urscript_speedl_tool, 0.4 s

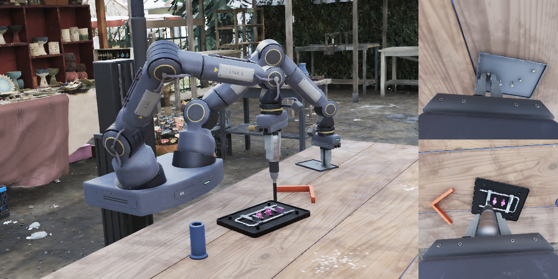R 168 390 1573, 1 100 -1, -56 -1 -83, 35. L 425 568 2065, 0 100 0, -59 0 81, 9. Base. Camera 583, -1 21 98, 100 6 0

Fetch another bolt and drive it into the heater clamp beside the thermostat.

speedl(in_tool([0.000, 0.000, -0.020, 0.00, 0.00, 0.07]), a=5) # right
rq_move(255) # right
speedl(in_tool([0.000, 0.000, 0.000, 0.00, 0.00, 0.00]), a=5) # left
rq_move(254) # left
set_base([0.000, 0.000, 0.000])
